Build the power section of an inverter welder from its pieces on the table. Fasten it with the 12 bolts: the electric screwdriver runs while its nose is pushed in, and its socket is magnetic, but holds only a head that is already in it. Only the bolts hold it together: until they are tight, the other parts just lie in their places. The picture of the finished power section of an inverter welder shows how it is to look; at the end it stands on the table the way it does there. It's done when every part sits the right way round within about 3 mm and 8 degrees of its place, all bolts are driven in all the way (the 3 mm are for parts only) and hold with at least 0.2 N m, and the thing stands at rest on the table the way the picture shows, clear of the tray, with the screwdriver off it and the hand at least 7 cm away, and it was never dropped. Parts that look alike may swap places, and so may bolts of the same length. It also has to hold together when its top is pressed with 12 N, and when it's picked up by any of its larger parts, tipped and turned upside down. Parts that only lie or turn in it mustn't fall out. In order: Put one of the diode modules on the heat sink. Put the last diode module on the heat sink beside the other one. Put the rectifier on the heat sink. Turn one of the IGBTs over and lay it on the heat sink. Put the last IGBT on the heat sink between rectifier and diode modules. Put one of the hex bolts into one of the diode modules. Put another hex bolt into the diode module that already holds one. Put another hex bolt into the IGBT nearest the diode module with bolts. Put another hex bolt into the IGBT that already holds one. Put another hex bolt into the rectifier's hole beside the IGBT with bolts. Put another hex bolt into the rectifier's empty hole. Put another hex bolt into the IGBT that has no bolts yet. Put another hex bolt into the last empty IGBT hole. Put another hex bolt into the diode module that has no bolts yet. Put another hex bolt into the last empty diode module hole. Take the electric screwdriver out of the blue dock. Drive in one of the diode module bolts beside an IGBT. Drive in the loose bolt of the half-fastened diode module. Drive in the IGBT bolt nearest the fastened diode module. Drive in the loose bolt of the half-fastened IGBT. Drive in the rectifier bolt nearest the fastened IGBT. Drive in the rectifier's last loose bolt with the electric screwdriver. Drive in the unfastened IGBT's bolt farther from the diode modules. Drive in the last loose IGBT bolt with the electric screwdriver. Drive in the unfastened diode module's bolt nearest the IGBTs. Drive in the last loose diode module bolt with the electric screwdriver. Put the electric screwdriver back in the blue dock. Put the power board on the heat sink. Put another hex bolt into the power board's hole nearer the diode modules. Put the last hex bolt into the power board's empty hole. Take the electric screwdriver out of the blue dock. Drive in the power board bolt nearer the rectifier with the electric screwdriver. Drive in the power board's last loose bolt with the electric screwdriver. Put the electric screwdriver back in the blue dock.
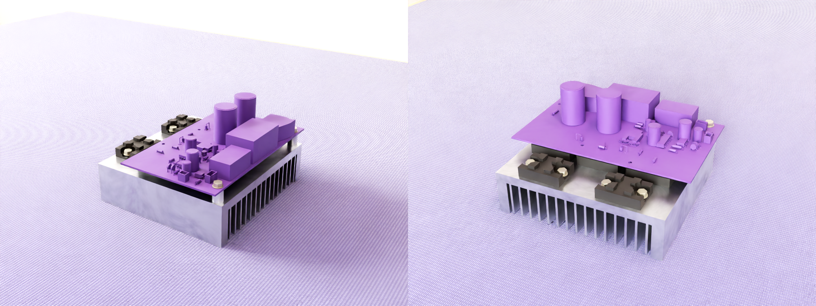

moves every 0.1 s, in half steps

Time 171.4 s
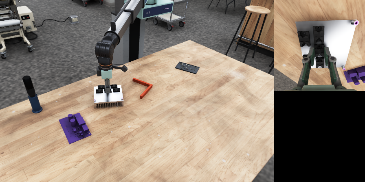C537 R467662467501600500519500402024e472602491

R497508499500504500500
R497508499500506500500
R496508500500502500500
R496508500500496500500
